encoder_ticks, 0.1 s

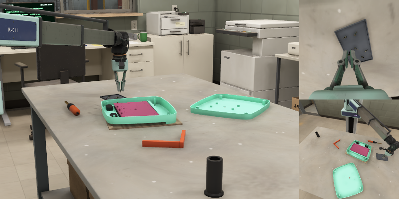R joints -43 82 247 247 -1 -83 -34, 743 635 54, 0 -1 -100, -98 22 0, 6. Torso joints 675. Base. Camera 56 -1239 473, 40 89 -23, 91 -41 -1
1561,2987,247,247,2035,1108,1656,6,675,0,0,2048

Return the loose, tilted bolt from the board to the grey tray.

1540,2984,259,259,2036,1114,1678,0,675,0,0,2048
